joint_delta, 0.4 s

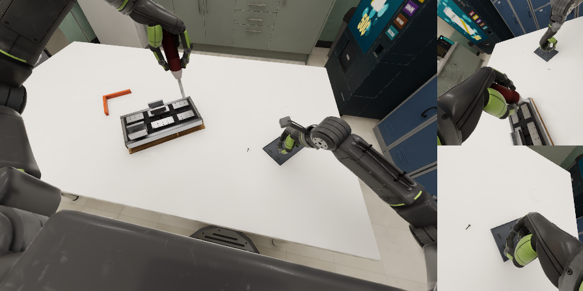R joints 43 43 -53 114 43 -78 62, 466 -137 47, -15 24 -96, 99 -2 -16, 0, tips 18 40 106, 19 52 107, 7 44 66, -10 42 59, -22 41 53. L joints 89 55 -57 101 99 -84 -3, 474 208 329, -1 -1 -100, -63 78 0, 26, tips 14 -24 124, 23 -64 125, 6 -65 125, -10 -43 56, -22 -42 51. Torso joints 364. Base. Head 12 56. Camera 93 15 561, 55 12 -83, 21 -98 0

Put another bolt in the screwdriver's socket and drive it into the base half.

R500499559427708573384500t500503499i501497498m500500500r500500500l501500499 L504448501522480527576485t501484496i499509497m500507498r500500499l500500500 B500500500
